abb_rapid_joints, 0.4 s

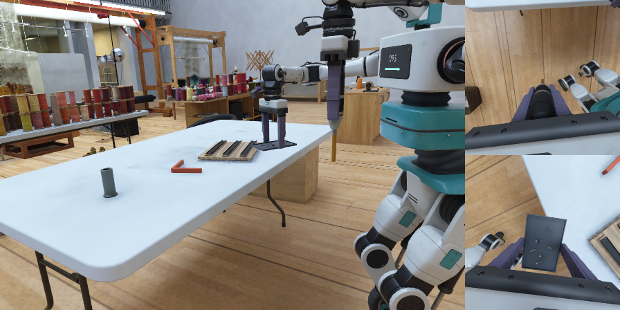R joints 82 31 -81 87 -97 94 28, 508 -149 127, -1 0 -100, 46 -89 0, 96. L joints 132 59 -113 109 -66 97 22, 400 290 297, 0 0 -100, -42 -91 0, 37. Torso joints 336. Base. Camera 605 1034 409, 5 -96 -26, -100 -4 -5
T_ROB_R: MoveAbsJ [82.3,31.1,-81.4,87.5,-96.6,94.3,28.3], vmax, fine, tool0;
T_ROB_R: g_MoveTo 95.8;
T_ROB_L: MoveAbsJ [132.1,58.9,-112.5,109.1,-65.5,96.8,22.3], vmax, fine, tool0;
T_ROB_L: g_MoveTo 37.2;
Set_torso [335.8];
Set_base [0.0,0.0,0.0];

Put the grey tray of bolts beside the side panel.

T_ROB_R: MoveAbsJ [82.3,32.4,-81.2,88.5,-96.3,94.6,29.0], vmax, fine, tool0;
T_ROB_R: g_MoveTo 80.2;
T_ROB_L: MoveAbsJ [131.5,57.5,-112.1,108.2,-65.2,96.5,21.7], vmax, fine, tool0;
T_ROB_L: g_MoveTo 10.2;
Set_base [7.4,0.1,-1.3];
